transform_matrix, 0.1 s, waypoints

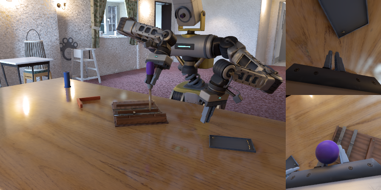R 479 39 937, 51 -10 -85, -19 -98 0, 29. L 462 290 816, -1 -27 -96, 95 -32 8, 10. Base. Camera 1312 636 1151, -77 -59 -26, -61 79 0
right matrix: 0.838 -0.194 0.511 0.479 -0.167 -0.981 -0.098 0.039 0.520 -0.003 -0.854 0.937; gripper: 0.029
left matrix: 0.327 0.945 -0.007 0.462 0.909 -0.316 -0.272 0.290 -0.260 0.082 -0.962 0.816; gripper: 0.010
base: 0.000 0.000 0.000

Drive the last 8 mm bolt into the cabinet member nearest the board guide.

right matrix: 0.838 -0.194 0.509 0.479 -0.165 -0.981 -0.101 0.039 0.519 0.001 -0.855 0.938; gripper: 0.000
left matrix: 0.484 0.875 -0.006 0.465 0.853 -0.473 -0.220 0.299 -0.195 0.101 -0.975 0.816
